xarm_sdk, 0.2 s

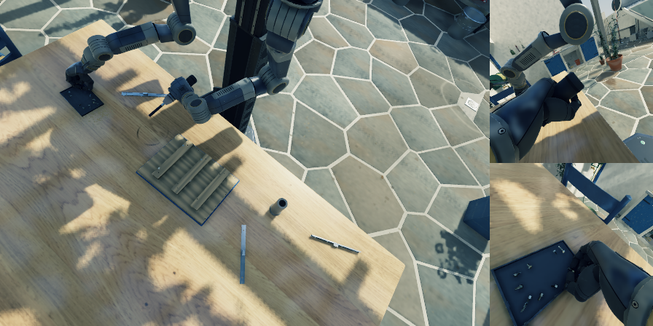R 449 -398 -1, 19 9 -98, 46 -89 0, 2, tips 17 35 107, 19 59 108, 6 43 74, -10 40 66, -21 40 59. L 188 -83 64, -33 -39 -86, 10 89 -44, 0, tips 35 -63 103, 20 -36 71, 5 -34 71, -9 -30 66, -21 -28 65. Base. Camera 665 458 907, -42 -15 -89, -63 76 17
right.set_servo_cartesian([449.2, -398.3, -0.5, 179.8, -12.3, 27.1])
right.set_gripper_position(14)
right.move_thumb(17.3, 34.6, 106.7)
right.move_index(18.5, 59.3, 107.7)
right.move_middle(5.8, 43.1, 74.1)
right.move_ring(-10.1, 40.1, 65.8)
right.move_little(-20.9, 39.6, 59.1)
left.set_servo_cartesian([188.0, -82.7, 64.4, -152.7, -15.1, 166.1])
left.set_gripper_position(0)
left.move_thumb(35.3, -62.9, 102.9)
left.move_index(19.6, -35.6, 71.0)
left.move_middle(5.0, -34.1, 70.7)
left.move_ring(-8.7, -29.6, 66.4)
left.move_little(-21.2, -28.4, 65.3)
base.move(0.0, 0.0, 0.0)

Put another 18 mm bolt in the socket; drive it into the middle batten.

right.set_servo_cartesian([448.1, -399.4, -3.3, 179.9, -12.3, 28.1])
right.move_index(18.4, 59.3, 107.7)
right.move_middle(5.7, 43.2, 74.2)
right.move_ring(-10.2, 39.3, 65.9)
right.move_little(-21.4, 39.5, 58.5)
left.set_servo_cartesian([188.5, -82.4, 65.3, -152.9, -14.8, 166.2])
left.move_thumb(34.0, -65.6, 101.8)
left.move_index(21.6, -43.6, 55.9)
left.move_middle(4.7, -43.1, 56.7)
left.move_ring(-10.5, -41.7, 55.8)
left.move_little(-22.1, -40.5, 45.6)
base.move(0.0, 0.1, 0.0)
